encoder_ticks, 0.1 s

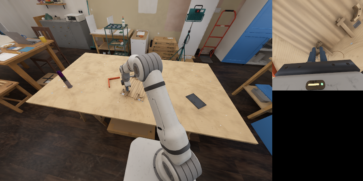R joints -35 45 85 0 50 -86, 566 356 41, 1 0 -100, -86 -52 -1, 13. Torso joints 405. Base. Head 10 48. Camera 1 164 675, 66 12 -74, 18 -98 0
1648,2559,3012,2044,2620,1070,13,405,0,0,2048,2167,2593

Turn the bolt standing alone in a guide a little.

1648,2561,3008,2047,2627,1068,0,405,0,0,2048,2167,2593
